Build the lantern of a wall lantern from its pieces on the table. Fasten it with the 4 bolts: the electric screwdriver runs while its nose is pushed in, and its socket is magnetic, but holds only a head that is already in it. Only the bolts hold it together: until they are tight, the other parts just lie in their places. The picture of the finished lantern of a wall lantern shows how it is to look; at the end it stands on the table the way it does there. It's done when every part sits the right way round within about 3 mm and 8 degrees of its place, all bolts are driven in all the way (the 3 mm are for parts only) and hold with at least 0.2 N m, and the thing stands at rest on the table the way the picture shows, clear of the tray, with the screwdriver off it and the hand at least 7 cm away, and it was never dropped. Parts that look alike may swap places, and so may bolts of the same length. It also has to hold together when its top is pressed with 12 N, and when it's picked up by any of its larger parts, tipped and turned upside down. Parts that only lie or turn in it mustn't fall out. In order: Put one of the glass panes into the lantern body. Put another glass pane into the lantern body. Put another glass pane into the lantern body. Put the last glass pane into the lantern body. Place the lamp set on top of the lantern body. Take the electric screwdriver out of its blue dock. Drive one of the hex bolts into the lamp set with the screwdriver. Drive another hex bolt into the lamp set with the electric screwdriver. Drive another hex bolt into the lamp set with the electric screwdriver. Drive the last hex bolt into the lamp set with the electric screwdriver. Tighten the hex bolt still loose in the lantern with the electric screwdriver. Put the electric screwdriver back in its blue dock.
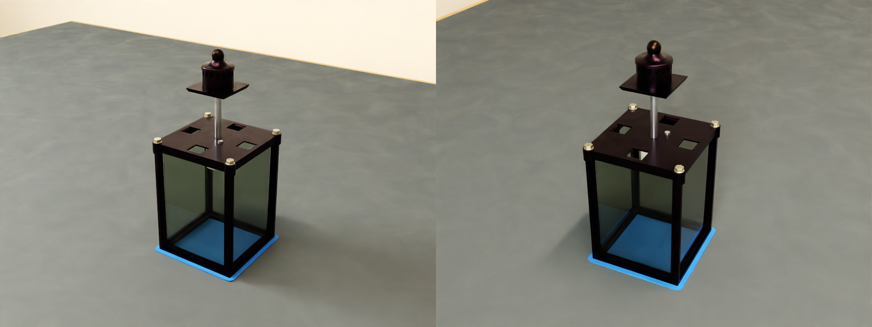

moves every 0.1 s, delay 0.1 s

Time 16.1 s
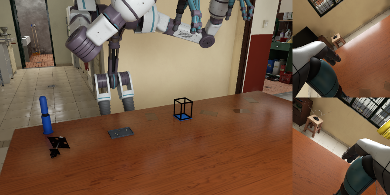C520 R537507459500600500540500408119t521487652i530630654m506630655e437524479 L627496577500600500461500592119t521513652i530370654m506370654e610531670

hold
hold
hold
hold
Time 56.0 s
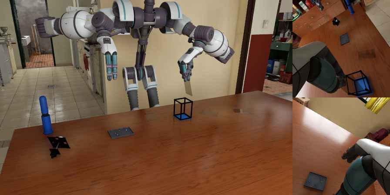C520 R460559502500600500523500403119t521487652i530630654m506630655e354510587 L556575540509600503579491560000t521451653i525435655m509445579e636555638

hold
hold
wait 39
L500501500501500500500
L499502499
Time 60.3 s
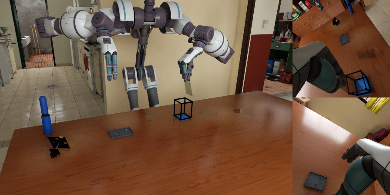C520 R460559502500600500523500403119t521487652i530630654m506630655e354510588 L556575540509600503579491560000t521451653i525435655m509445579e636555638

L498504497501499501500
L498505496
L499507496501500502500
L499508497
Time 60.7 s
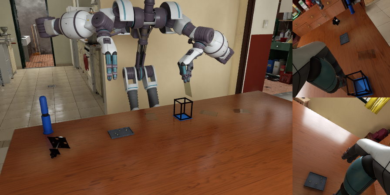C520 R460559502500600500523500403119t521487652i530630654m506630655e354510588 L556576540508600504579491561000t521451653i525435655m509445579e635556637

L499511497501500501500
L499513498
L499516499t504487496
L500519500
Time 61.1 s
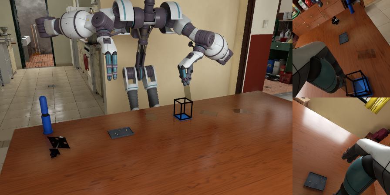C520 R460559502500600500523500403119t521487652i530630654m506630655e354510588 L556581538507600506579491561000t521451653i525435655m509445579e634557638

L500522500
L500525500
L500527501
L500527501
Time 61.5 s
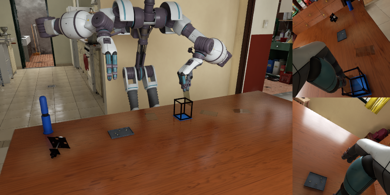C520 R460559502500600500523500403119t521487652i530630654m506630655e354510588 L556589538507600506579491561000t521451653i525435655m509445579e633561640

L501526501
L500524500
L500520500
L500516500
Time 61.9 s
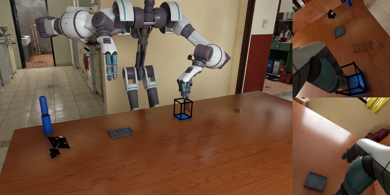C520 R460559502500600500523500403119t521487652i530630654m506630655e354510588 L556601538507600506579491561000t521451653i525435655m509445579e632565643

L501511500
L501506500
L501503500
hold
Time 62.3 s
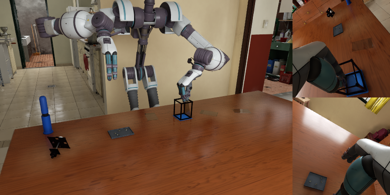C520 R460559502500600500523500403119t521487652i530630654m506630655e354510588 L556605539507600506579491561000t521451653i525435655m509445579e631567644

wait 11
L500501500
L500502500500500501500
L500503501
L500503501
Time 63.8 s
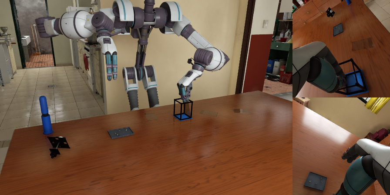C520 R460559502500600500523500403119t521487652i530630654m506630655e354510588 L556605538506600506579492561000t521451653i525435655m509445579e631567644

L500503501
L500503500
L500503500
L500503500
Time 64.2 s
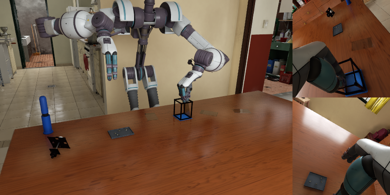C520 R460559502500600500523500403119t521487652i530630654m506630655e354510588 L556606539506600506579492561000t521451653i525435655m509445579e631568645

L500500500
hold
hold
hold
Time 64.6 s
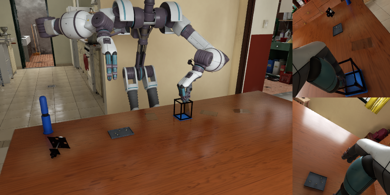C520 R460559502500600500523500403119t521487652i530630654m506630655e354510588 L556606539506600506579492561000t522451653i525435655m509445579e631568645

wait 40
L500500500501500499500
L499500499502500496500
L498501499503500493500
L497501499504500490500
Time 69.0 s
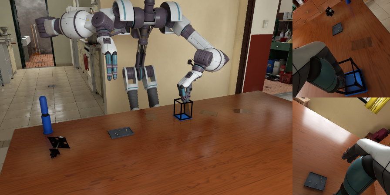C520 R460559502500600500523500403119t521487652i530630654m506630655e354510587 L556606539507600506579491561000t521451653i525435655m509445579e630567644

L498501499504500490500
L497501499504500491500
L498501499503500492500
L498501499503500494500
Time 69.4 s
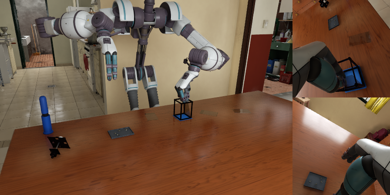C520 R460559502500600500523500403119t521487652i530630654m506630655e354510587 L555607539520597512577477560000t522451653i525435655m509445579e628565637

L499501499502500496500t503491497i502508497
Lt500498499i500502499
L499500500t500501500i500499500
hold
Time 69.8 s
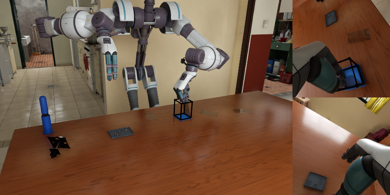C520 R460559502500600500523500403119t521487652i530630654m506630655e354510587 L555607538526595515575470559000t521451653i525435655m509445579e626563634

L500500500t501501500i500499500
hold
Lt501503500i500497500
hold
hold
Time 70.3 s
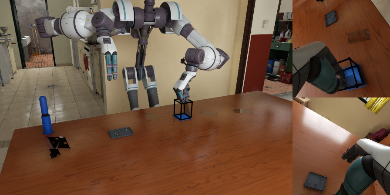C520 R460559502500600500523500403119t521487652i530630654m506630655e354510588 L555607538526595515575470559000t521453653i525433655m509445579e626563634

Lt499500500i500498500m500501506
Li499498500m500500507
Lm500500507
L500499500501500499500m500500507
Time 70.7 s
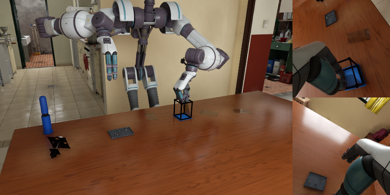C520 R460559502500600500523500403119t521487652i530630654m506630655e354510588 L555607538526595515575470559000t521455653i525430655m509445583e626563634

L499498500501500496500m500500506
L498496499502500494500m499501505
L498494499504500492500
L499493499505501491500t501503500i500498500m500500502
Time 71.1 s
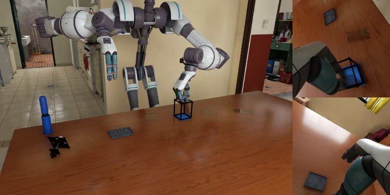C520 R460559502500600500523500403119t521487652i530630654m506630655e354510587 L555607538529594516574467559000t521455653i524429655m509445590e625562631

L500493500504502491500t500504500i499496500
L502494501503503493500t501502500i500498500
L503495503502504496500t500504500i499496500
L504497504502505498500t500507500i499494500
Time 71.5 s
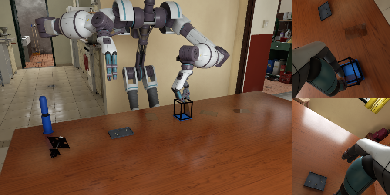C520 R460559502500600500523500403119t521487652i530630654m506630655e354510587 L556604538541589521571455555002t521458653i524426655m509445593e623558625

L505498504502506500500i499493500
L506498503501506501500t500501500i500499500
L507499503500507503500t500501500i500498500
L509500504499508505500t500504500i499496500
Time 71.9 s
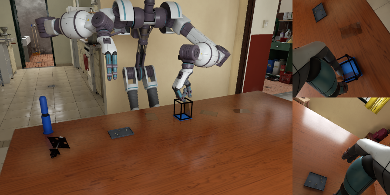C520 R460559502500600500523500403119t521487652i530630654m506630655e354510588 L557603540543588519574453548011t521464653i523420655m509445593e624557625

L510502505498508508500t500506500i499494500
L510504505497507510500
L509508505496505511500
L508510504495503511500
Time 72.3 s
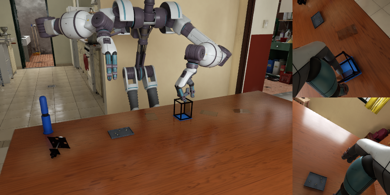C520 R460559502500600500523500403119t521487652i530630654m506630655e354510588 L560603541538592513582460541017t521468653i523416655m509445593e629558632

L506512503496501511500
L505510503497500509500
L506508502498500505500
L506504502
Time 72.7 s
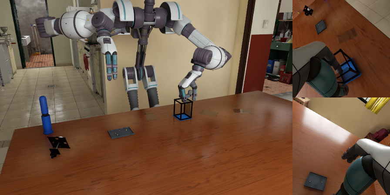C520 R460559502500600500523500403119t521487652i530630654m506630655e354510588 L563608542523597506589477540018t521469653i522415655m509445593e632562641

hold
hold
L499500499
L497499499
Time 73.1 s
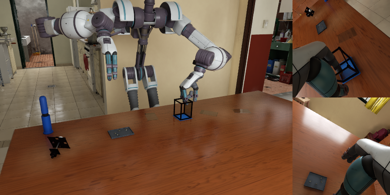C520 R460559502500600500523500403119t521487652i530630654m506630655e354510588 L564609543522598505589478540018t521469653i522415655m509445593e633563643

L497499499
L497499499
hold
hold
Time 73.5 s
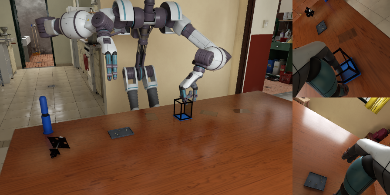C520 R460559502500600500523500403119t521487652i530630654m506630655e354510587 L563608543522598505589478540018t521469653i522415655m509445593e633563642

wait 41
L500498500
L500493500
L500487500
L499482500
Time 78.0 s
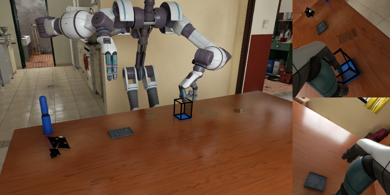C520 R460559502500600500523500403119t521487652i530630654m506630655e354510588 L563607542522598505589478540018t521469653i522415655m509445593e633563642

L499479500
L499478500
L500480500
L500486500
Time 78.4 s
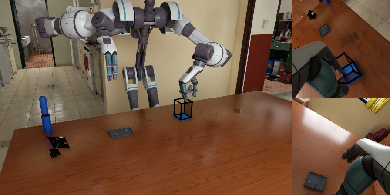C520 R460559502500600500523500403119t521487652i530630654m506630655e354510588 L563599543522597505589478540018t521469653i522415655m509445593e634560640

L500491500
hold
hold
hold
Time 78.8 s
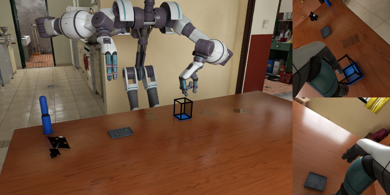C520 R460559502500600500523500403119t521487652i530630654m506630655e354510588 L563595543522598505589478540018t521469653i522415655m509445593e634558639

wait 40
L501500500500499500500t500498500i500503500
L510500502498496498500t500495500i501506500e508495507
L521499505496492494500i501506500
L533500508494489490500t500495500
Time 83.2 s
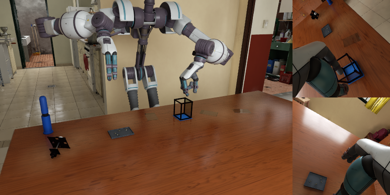C520 R460559502500600500523500403119t521487652i530630654m506630655e354510588 L565595543524597504587477544013t521466653i523419655m509445593e635558640

L539502509493487489500t500498499i500504499
L545504510493487488500t501494499i501508498m500500497
L548505510494487488500t501492498i502510497m500501496
L550506511496488488500i501507498
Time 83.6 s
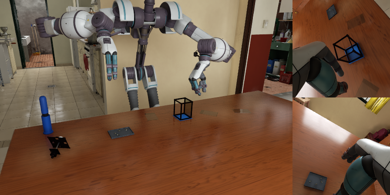C520 R460559502500600500523500403119t521487652i530630654m506630655e354510588 L582596547538593501574469560005t522461652i524426654m509445592e643555650

L552507510496488489500t499503501i499494502m500500502
L552508509497489489500t499506502
L552510509497490489500
L551511508498490490500
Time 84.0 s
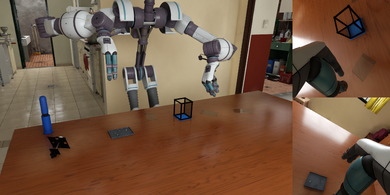C520 R460559502500600500523500403119t521487652i530630654m506630655e354510588 L603598551551586504558463573006t521461653i524423655m509446592e649552660

L552512507499490490500
L552512506499491491500e510492516
L552512506499492491500
L552512506499492491500
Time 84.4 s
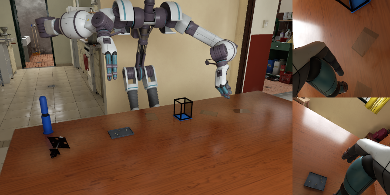C520 R460559502500600500523500403119t521487652i530630654m506630655e354510588 L624603554560579510542457580008t521462653i523422655m509445593e653550668

L552512506500491491500
L552512507500491491500
L551513508500491491500
L550514506500491490500e502497506
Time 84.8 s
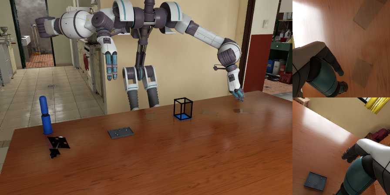C520 R460559502500600500523500403119t521487652i530630654m506630655e354510588 L646607558568571518527453584008t521462653i523422655m509445593e655548673

L551516504501491490500
L550517501502491490500
L548520501502490489500
L541519500502490489500
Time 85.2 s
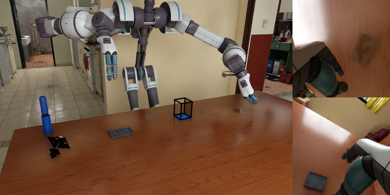C520 R460559502500600500523500403119t521487652i530630654m506630655e354510588 L666613560573562529509449586008t521462653i523422655m509445593e655548674

L533517499502491491500
L522513499502493493500
L514509500501495495500
L506505500500498497500
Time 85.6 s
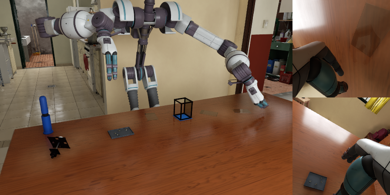C520 R460559502500600500523500403119t521487652i530630654m506630655e354510587 L679619561575552540492446584008t521462653i523422655m509445593e653551669

hold
hold
hold
hold
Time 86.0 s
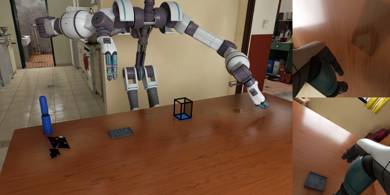C520 R460559502500600500523500403119t521487652i530630654m506630655e354510588 L680620561576551541490447584008t521462653i523422655m509445593e652552668

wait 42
L498498500498499503500
L496496500495498508500e505494507
L493494500492497514500
L491493501489496518500
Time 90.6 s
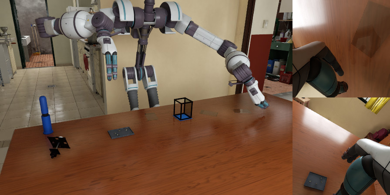C520 R460559502500600500523500403119t521487652i530630654m506630655e354510588 L679620561574553540491448585008t521462653i523422655m509445593e653551670

L489495501487495521500
L488495501485494523500
L486498501484494524500
L485500501483494523500
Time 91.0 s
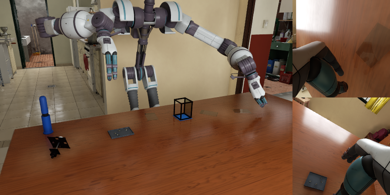C520 R460559502500600500523500403119t521487652i530630654m506630655e354510588 L674618560553578533498463593008t521462653i523422655m509445593e655549678

L486503501483495523500
L487504502482495522500
L490505502484495520500e503498530
L492506502486496516500
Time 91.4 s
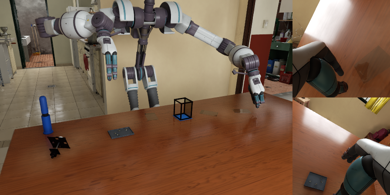C520 R460559502500600500523500403119t521487652i530630654m506630655e354510588 L667619560524596515499485599008t521462653i523422655m509445593e657549690

L496505501490497512500
L497505501493498508500
L499502501496499505500
L499501501498499502500
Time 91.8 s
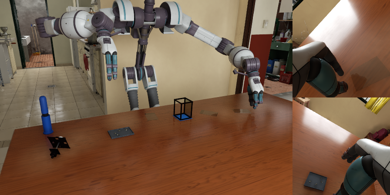C520 R460559502500600500523500403119t521487652i530630654m506630655e354510588 L664621560508600502496498600008t521462653i523422655m509445593e657549698

hold
L499501500
hold
hold
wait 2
